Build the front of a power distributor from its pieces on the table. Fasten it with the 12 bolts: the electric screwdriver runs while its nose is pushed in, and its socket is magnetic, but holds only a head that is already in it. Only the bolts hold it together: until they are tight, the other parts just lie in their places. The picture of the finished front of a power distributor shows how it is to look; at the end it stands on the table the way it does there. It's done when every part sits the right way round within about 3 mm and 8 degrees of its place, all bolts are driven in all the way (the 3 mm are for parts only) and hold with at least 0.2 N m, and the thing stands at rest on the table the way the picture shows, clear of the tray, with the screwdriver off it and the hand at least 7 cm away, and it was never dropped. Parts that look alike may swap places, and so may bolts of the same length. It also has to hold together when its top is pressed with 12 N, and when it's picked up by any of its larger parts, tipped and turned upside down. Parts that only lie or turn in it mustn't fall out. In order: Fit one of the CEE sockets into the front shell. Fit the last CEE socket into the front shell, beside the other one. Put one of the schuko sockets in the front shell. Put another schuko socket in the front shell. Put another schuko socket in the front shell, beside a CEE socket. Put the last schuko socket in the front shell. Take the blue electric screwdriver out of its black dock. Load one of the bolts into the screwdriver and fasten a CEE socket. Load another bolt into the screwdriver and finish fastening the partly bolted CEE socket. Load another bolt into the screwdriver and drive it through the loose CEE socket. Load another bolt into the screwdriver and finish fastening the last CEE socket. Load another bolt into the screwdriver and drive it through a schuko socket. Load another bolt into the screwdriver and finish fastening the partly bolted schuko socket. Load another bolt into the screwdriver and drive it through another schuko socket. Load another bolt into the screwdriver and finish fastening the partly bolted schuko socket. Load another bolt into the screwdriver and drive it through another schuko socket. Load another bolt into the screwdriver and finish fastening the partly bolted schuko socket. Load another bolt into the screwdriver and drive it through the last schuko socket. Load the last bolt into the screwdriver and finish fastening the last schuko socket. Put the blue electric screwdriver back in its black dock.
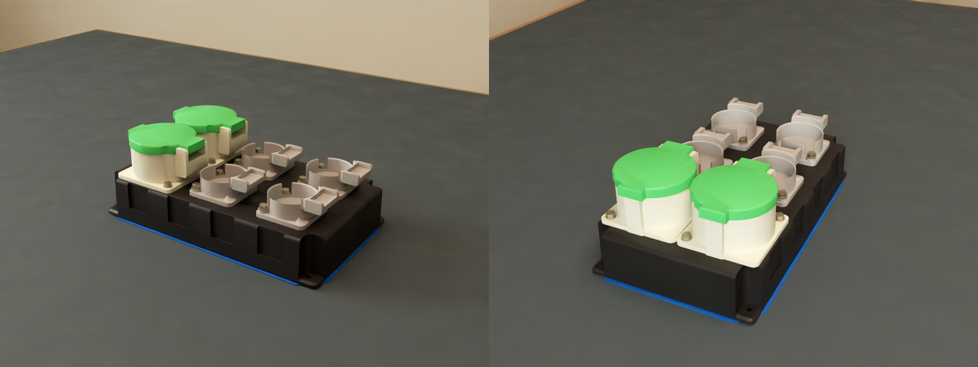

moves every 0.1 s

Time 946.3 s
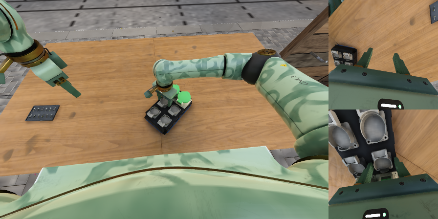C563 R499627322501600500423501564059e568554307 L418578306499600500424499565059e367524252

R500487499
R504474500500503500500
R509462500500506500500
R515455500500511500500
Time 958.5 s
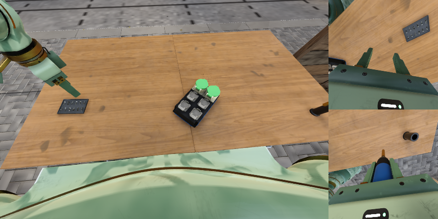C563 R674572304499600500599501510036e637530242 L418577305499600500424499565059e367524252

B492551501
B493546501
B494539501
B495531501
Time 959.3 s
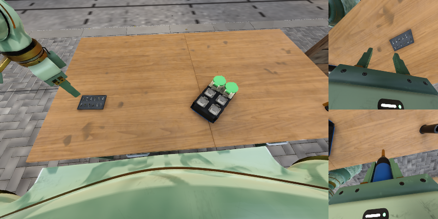C563 R674572304499600500600501510036e637530242 L418577305499600500424499565059e367524252

hold
hold
hold
hold
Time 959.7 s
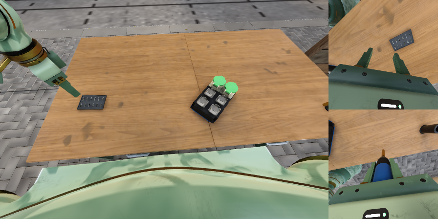C563 R674572304499600500599501510036e637530242 L418577305499600500424499565059e367524252

hold
hold
hold
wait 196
L500500501501499500500
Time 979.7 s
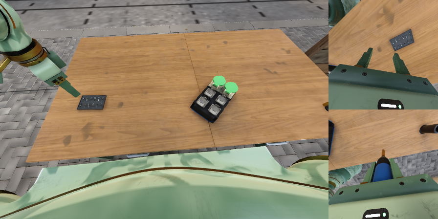C563 R674572304499600500599501510036e637530242 L418577305499600501424499565059e367524252

L501501504502498499500
L502502508503497498500
L502502512505495497500
L502503516507494497500
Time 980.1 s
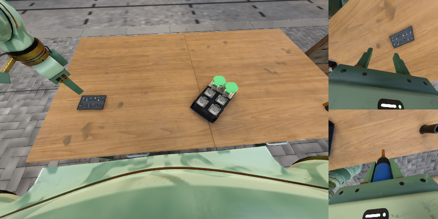C563 R674572304499600500599501510036e637530242 L418578309501600505421498561059e367525252

L503503520509493496500e500501500
L504502524511492495500
L504501528512492494500
L503501533514491494500e500503501
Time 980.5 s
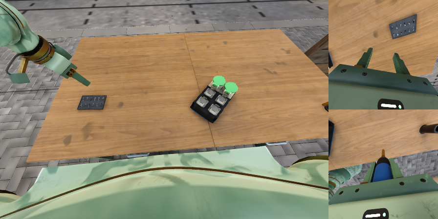C563 R674572304499600500599501510036e637530243 L420579319507598519415496552059e367526253

L503499537516491493500
L503497540518492492500
L502494542521493491500e499505500
Re500502500 L502490544523494491500
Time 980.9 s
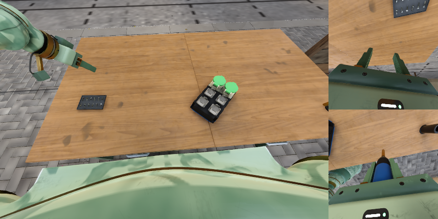C563 R674571303499600500599501510036e637529242 L421576337514587547408494539059e368526254

L503486545524496491500
L504481544525498490500
L505479541526501490500
L506475538528504492500e500508501
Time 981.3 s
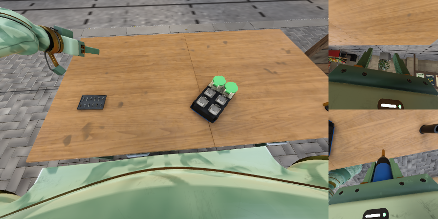C563 R674572304499600500600501510036e637530243 L423570353522567571407494535059e368531255

L509474533529509495500
L513473527529513500500
L516476520529516506500e503510505
L519481513529519512500
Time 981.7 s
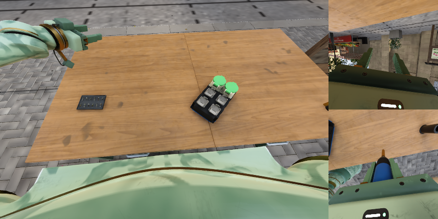C563 R674571303499600500599501510036e637530242 L429559365539531587416473547059e369534256

L523486506529521517500
L526494499528522520500
L527502493526523521500
L528510487524524521500e506516506
